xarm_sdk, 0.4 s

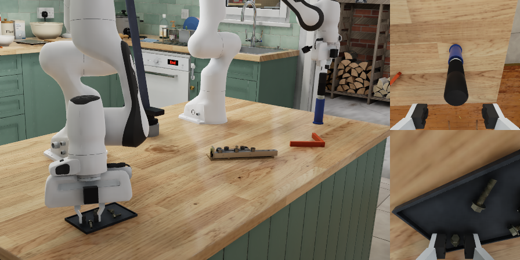R 436 -665 780, 15 -10 -98, 57 82 0, 20. L 430 666 1015, 0 0 -100, 5 100 0, 62. Camera 1260 -1361 1295, -58 77 -27, 79 61 3
right.set_servo_cartesian([436.1, -665.3, 780.0, -179.8, 10.3, 145.5])
right.set_gripper_position(209)
left.set_servo_cartesian([430.0, 666.0, 1014.8, -179.7, -0.2, 177.0])
left.set_gripper_position(657)

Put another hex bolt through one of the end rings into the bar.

right.set_servo_cartesian([436.5, -665.0, 778.5, -179.8, 10.3, 145.6])
right.set_gripper_position(0)
left.set_servo_cartesian([429.9, 665.9, 1015.0, -179.7, -0.2, 177.0])
